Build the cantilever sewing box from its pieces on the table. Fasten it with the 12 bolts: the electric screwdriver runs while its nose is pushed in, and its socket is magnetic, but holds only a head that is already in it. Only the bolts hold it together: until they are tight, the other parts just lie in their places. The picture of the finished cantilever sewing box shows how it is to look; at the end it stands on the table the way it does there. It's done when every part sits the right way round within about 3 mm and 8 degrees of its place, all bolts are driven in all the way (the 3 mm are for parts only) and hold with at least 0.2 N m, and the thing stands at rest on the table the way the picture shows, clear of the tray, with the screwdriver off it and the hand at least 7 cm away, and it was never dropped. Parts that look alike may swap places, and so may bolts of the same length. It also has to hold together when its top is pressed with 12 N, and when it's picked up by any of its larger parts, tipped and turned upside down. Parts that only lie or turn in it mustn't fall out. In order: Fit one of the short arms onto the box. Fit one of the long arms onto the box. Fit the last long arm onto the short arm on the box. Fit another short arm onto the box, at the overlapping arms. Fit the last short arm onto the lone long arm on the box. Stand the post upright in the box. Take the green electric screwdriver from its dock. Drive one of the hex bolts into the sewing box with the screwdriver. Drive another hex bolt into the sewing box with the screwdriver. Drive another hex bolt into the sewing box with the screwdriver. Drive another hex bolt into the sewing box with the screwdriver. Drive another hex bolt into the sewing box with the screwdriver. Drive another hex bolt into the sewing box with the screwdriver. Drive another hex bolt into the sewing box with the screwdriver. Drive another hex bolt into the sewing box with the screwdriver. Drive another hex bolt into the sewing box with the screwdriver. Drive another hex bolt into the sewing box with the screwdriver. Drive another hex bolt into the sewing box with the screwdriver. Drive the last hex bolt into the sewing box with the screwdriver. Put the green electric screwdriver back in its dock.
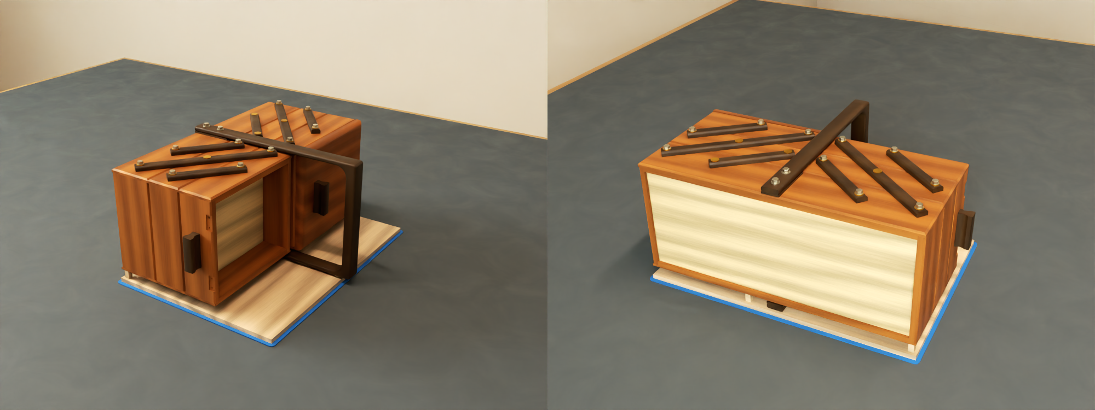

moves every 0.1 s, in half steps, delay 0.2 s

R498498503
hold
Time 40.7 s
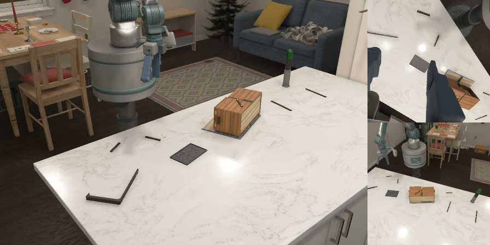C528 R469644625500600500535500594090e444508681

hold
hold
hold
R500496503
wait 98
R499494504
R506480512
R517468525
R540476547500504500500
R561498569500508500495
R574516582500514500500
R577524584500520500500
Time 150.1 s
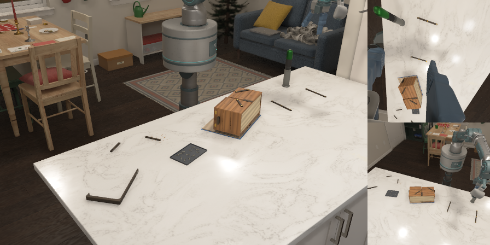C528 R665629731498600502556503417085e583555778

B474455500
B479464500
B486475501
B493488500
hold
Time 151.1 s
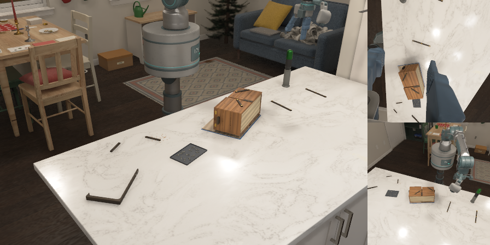C528 R643630713497600502556503417085e564556762

hold
hold
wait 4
R496502505
R496508505e507526498
R498516503e507536498
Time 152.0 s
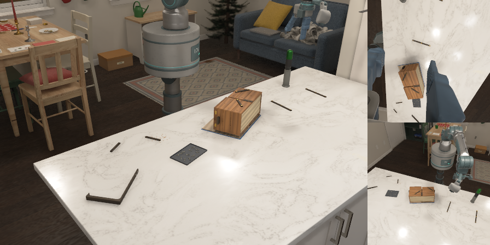C528 R643630713498600502556503417085e564556762

R498526503e505546496
R498532503e505550496
R495540504e504560498
R495546504e504566498
R496552502e504572498
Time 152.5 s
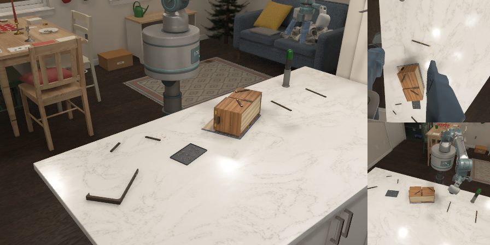C528 R643636713498600502556503417085e564563762

R498558503e504578498
R498564503e504586498
R496570505e503592500
R496574505e502598501
R495576504e499604502
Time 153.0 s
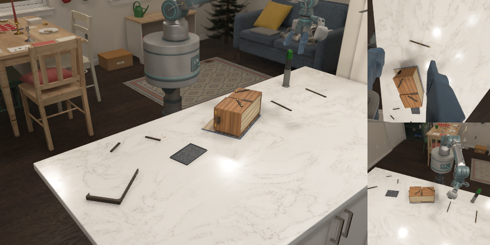C528 R643652713497600503556504417085e565578762

R495578504e495610504
R494580505e494614505
R494580505e490620507
R494580505e488624509
R494578505e485626511
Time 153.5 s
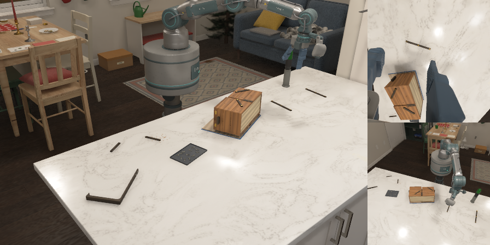C528 R643672712495600504556506417085e566597761

R492576507e483626513
R492572507e479624515
R491570508e477624515
R490564507e475620517
R490558507e473616517
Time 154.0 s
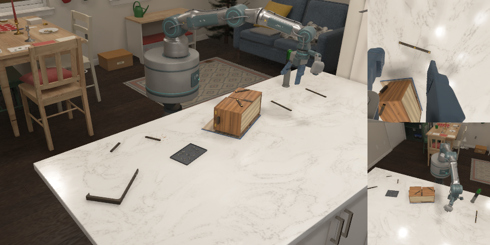C528 R644692712494600505555508417085e568615760

R490552507e471612519
R488548509e471606519
R488540509e470598520
R490532507e470590520
R490524507e471584519
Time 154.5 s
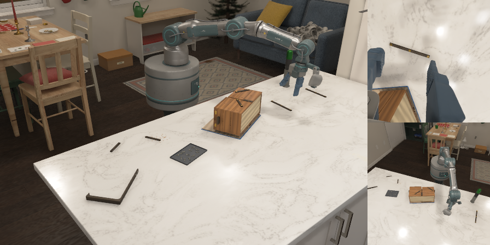C528 R644707712493600505555508417085e568629760

R490516507e471574519
Re474564518
Re477556515
R492496507e479552515
Re485546511
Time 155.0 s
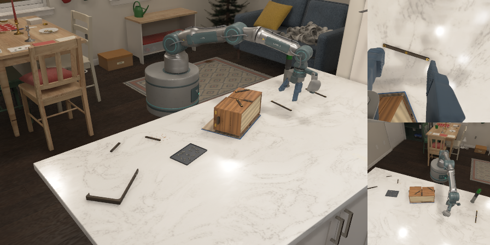C528 R644712712495600504556506417085e566635761

Re488540509
Re491534506
Re495528504
hold
hold
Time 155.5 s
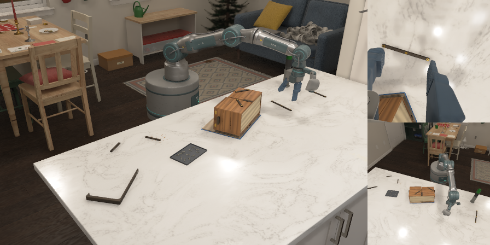C528 R643712713497600503556504417085e564638762

hold
hold
hold
hold
hold
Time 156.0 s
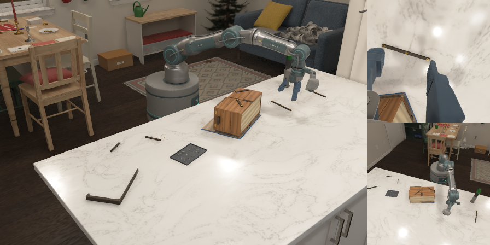C528 R643712713498600502556503417085e564639762

R496504502
R491518498498500496500
R490530497498502496500
R491532498498502496500
R496528499
R497514500
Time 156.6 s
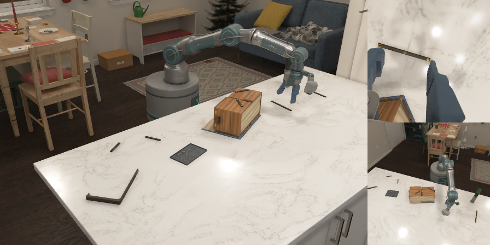C528 R642717712500600502555501416085e563636762

R497502500
hold
hold
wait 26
B506496500
B518489500
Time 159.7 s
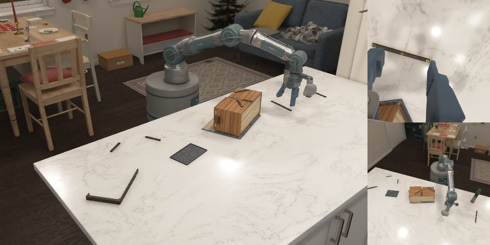C528 R642720712500600501555501416085e563637762

B532481500
B542476500
B544474500
B538478500
B526485500
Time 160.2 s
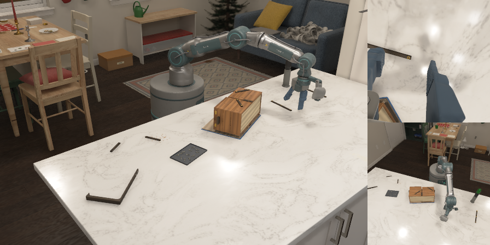C528 R653720698500600501555501417085e574637748

hold
hold
hold
hold
hold
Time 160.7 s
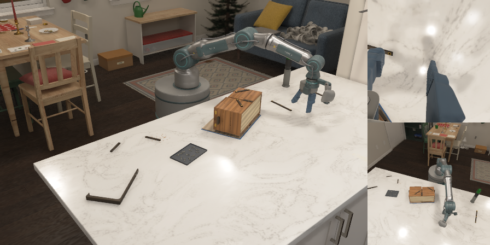C528 R657719692500600501555501417085e578636742

hold
hold
hold
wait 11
R495484506
R491468513
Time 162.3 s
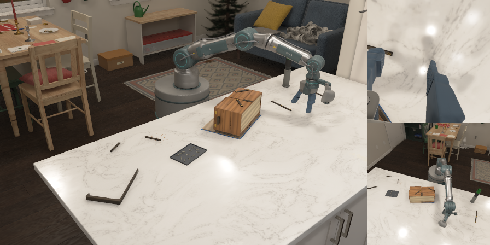C528 R658720692500600501555501416085e578637742

R475462534500500500500
R457472558502500501500
R448488571
R448500568500500503500
R459518549
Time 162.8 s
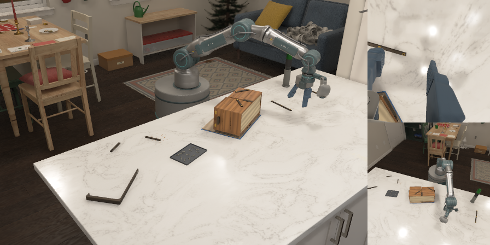C528 R651714702500600502555502417085e572621749

R475530527
R490528510502500501500
R498512503
hold
hold
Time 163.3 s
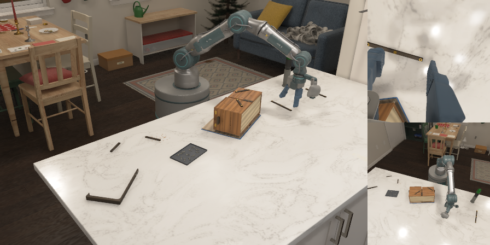C528 R645720708499600502555503416085e570616752

hold
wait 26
B503505500
B509516500
B516527500
B517530500
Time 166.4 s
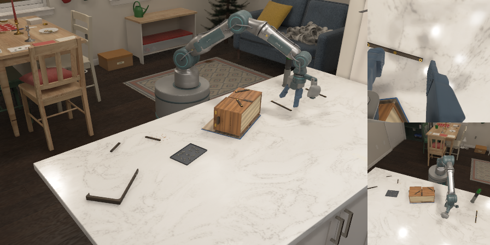C528 R647719709499600502555503416085e572616753

B513522500
hold
hold
hold
hold
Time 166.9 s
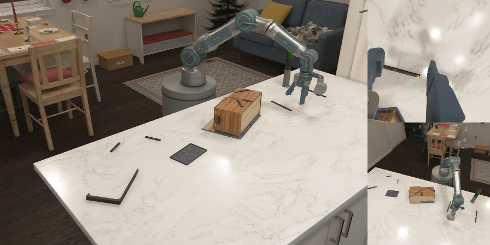C528 R655719716498600502555503416085e580616760

hold
hold
hold
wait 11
R493490500
R484472495
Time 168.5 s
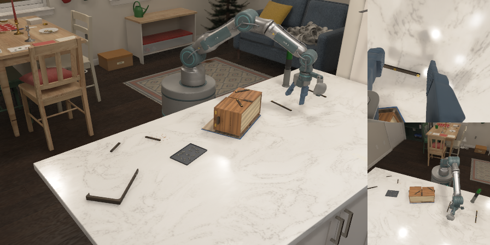C528 R655719716498600502555503417085e580616760

R464464488
R438476479
R432502478
R452524485
R478530493
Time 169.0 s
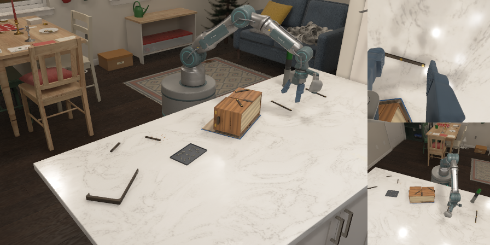C528 R645715712499600502555502417085e573610759

R493520500
hold
hold
hold
hold
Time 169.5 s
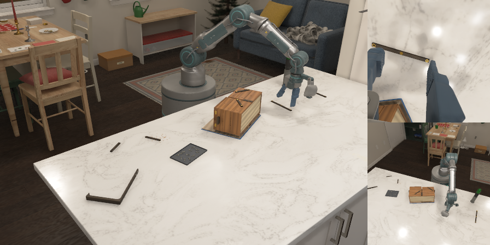C528 R642720711499600502555503417085e573610758

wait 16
R499498502
R505506494
R511514485
R513524479
R511526481
R508526489
R503522500
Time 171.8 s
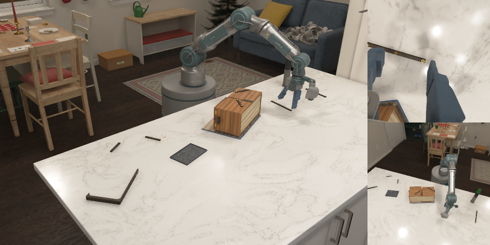C528 R644724708498600502555503417085e576615755

R493512512
R485502524
R474496538
R467496548
R465496554
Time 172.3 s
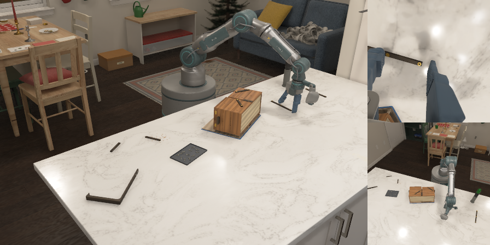C528 R643728710498600502555503417085e575614756

R464496556
R464496556
R464498556
R464498556
R464498556
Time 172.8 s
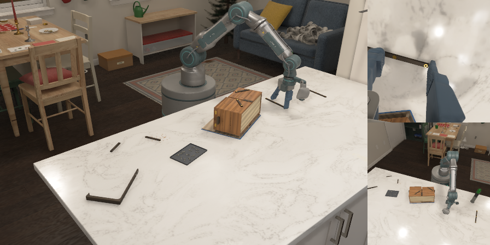C528 R634727723499600502555502416085e570604763

R464496553
R463498554
R465498554
R464496556
R463496554
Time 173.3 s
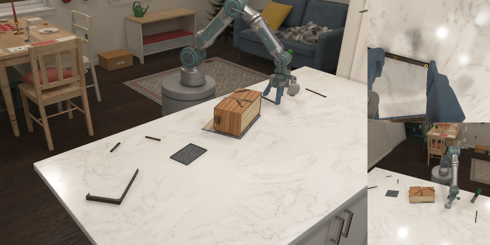C528 R626727736499600502555502417085e565597771

R463498554
R465498554
R465498554
R464498553
R465498551
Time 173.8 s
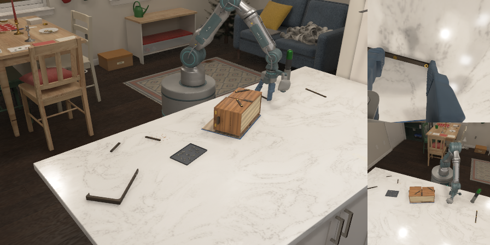C528 R617727750499600502555502417085e559592778

R471498543
R478498533
R486498519
hold
hold
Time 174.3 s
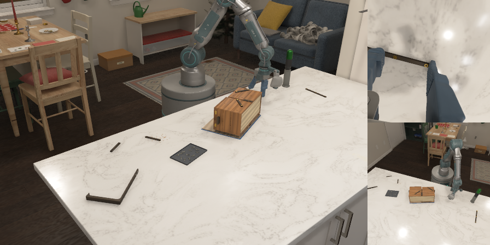C528 R610728760499600502555502417085e555588782

hold
hold
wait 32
R500496497
R502492497
R506480499498500499500
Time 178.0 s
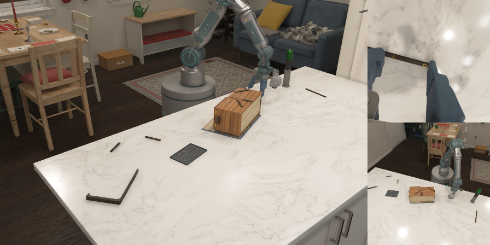C528 R610727761498600502555503417085e555588782

R511466505497500498500
R523458512494500495500
R535462516490500493500
R537468517490500493500
R529476514494500495500
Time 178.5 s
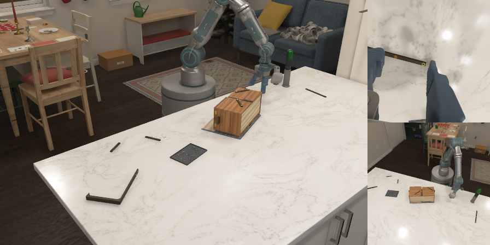C528 R613721762501600499555499416085e552586786

R517486507
hold
R499498502
hold
hold
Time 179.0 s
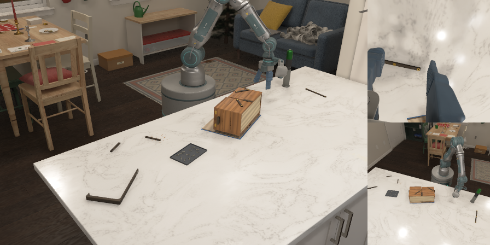C528 R619717764503600495555494417085e552586788

hold
B499500500
B490498500
B476494500
B460490500
B449487501
